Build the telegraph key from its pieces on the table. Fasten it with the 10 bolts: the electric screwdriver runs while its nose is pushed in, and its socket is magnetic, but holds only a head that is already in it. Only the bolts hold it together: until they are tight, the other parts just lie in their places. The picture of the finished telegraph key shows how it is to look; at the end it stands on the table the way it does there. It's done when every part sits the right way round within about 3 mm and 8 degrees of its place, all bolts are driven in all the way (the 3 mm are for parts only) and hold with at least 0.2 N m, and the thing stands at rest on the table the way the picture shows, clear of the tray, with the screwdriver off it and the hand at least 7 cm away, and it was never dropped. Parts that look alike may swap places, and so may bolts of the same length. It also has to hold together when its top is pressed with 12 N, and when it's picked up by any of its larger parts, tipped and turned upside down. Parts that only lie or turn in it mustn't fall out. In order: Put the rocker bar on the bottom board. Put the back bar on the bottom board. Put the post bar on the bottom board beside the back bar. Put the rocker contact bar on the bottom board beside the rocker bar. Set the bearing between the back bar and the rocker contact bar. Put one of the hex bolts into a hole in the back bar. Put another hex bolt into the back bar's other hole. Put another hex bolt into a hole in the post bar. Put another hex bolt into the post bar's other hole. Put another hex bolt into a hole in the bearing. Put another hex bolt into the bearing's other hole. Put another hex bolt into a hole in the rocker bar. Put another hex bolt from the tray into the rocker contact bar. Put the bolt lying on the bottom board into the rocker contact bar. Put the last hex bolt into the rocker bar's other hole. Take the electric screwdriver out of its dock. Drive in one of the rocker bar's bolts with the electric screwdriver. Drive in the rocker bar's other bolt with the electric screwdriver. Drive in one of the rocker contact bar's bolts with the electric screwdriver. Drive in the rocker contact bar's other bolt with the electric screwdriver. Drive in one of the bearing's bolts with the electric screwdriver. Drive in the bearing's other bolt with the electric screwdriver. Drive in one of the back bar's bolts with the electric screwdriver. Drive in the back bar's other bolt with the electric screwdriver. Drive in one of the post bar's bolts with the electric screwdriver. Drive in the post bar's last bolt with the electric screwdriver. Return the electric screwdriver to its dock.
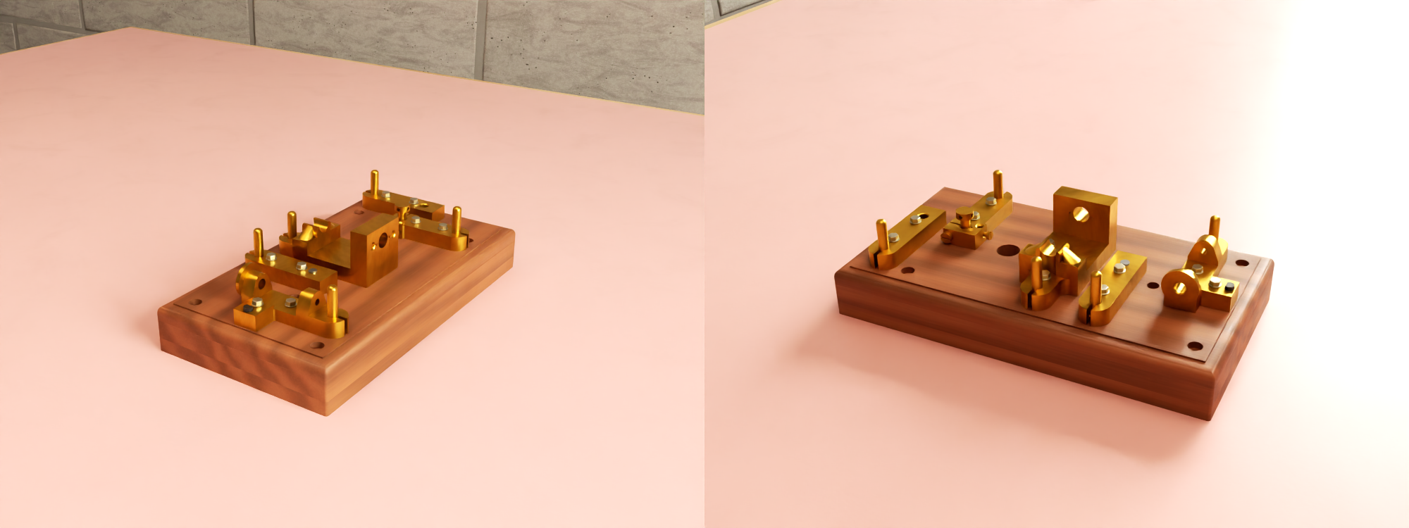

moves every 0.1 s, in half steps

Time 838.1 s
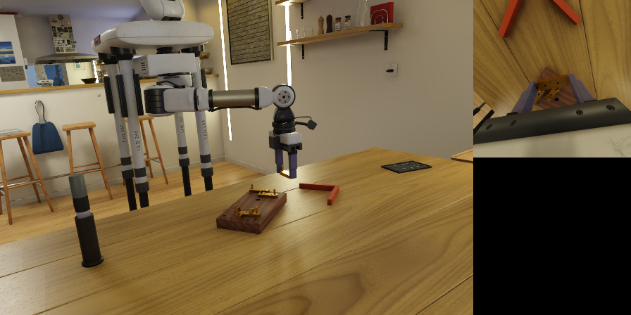C514 R533578493501600500539500408063e441516506

R435506453499436501500
R434508455500438500500
R434512458500440500500
R442518466501448501500e455518504
R457526477501462501500
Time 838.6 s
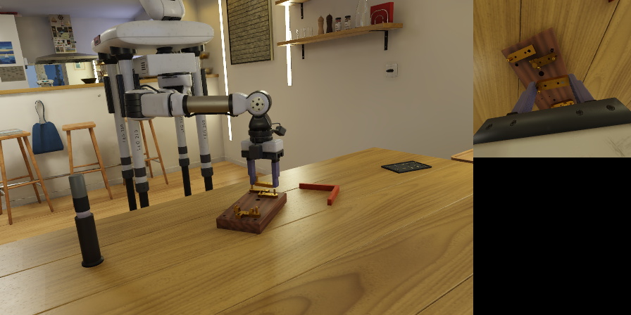C514 R515580481501600500583499445063e427519507

R475530485499476501500
R490528493
R497516497500498500500
R500506500
hold
